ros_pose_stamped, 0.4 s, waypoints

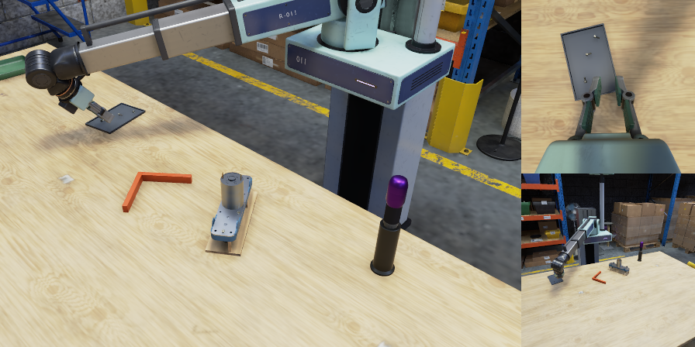R 549 -433 51, -61 -1 -79, -1 100 0, 23. Base. Camera 1170 742 753, -59 -56 -58, -69 73 0
pose: {position: {x: 0.5485, y: -0.4335, z: 0.0509}, orientation: {x: 0.007, y: -0.946, z: 0.001, w: 0.325}}
gripper: {position: 0.0232}
base: {forward: 0.0000, left: 0.0000, turn_left: 0.000}

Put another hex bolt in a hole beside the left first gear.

pose: {position: {x: 0.5391, y: -0.4782, z: 0.0322}, orientation: {x: 0.096, y: -0.906, z: 0.044, w: 0.409}}
